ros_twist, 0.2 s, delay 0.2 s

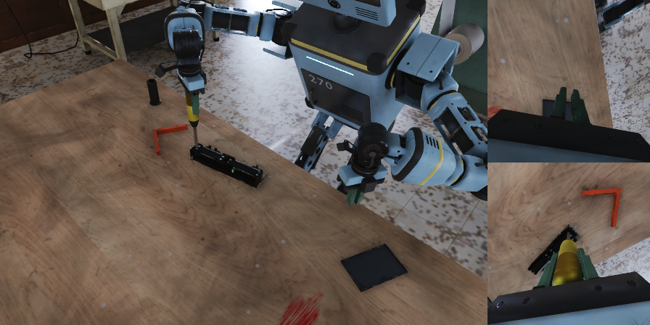R 509 -265 223, 0 0 -100, -37 -93 0, 35. L 417 276 122, -1 0 -100, -85 53 0, 11. Base. Camera 1111 494 879, -54 -49 -68, -67 74 1

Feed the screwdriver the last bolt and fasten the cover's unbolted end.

right_twist: {linear: {x: 0.006, y: 0.003, z: -0.005}, angular: {x: 0.00, y: 0.00, z: 0.00}}
right_gripper: {position: 0.025}
left_twist: {linear: {x: 0.000, y: 0.000, z: 0.000}, angular: {x: 0.00, y: 0.00, z: 0.00}}
left_gripper: {position: 0.011}
cmd_vel: {linear: {x: 0.000, y: 0.000}, angular: {z: 0.00}}
